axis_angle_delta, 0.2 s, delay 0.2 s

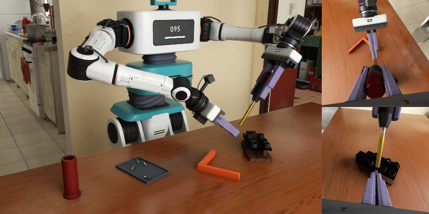R 492 -8 84, 20 74 -64, 96 -26 0, 3. L 515 77 210, -13 -52 -85, -97 26 0, 32. Base. Camera 1189 -802 480, -78 55 -29, 58 82 0

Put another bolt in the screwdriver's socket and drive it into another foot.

right position: 0.0 0.0 0.0; gripper: 0.0
left position: -0.2 -0.2 -0.6; gripper: 2.2
base: 0.0 0.0 0.0
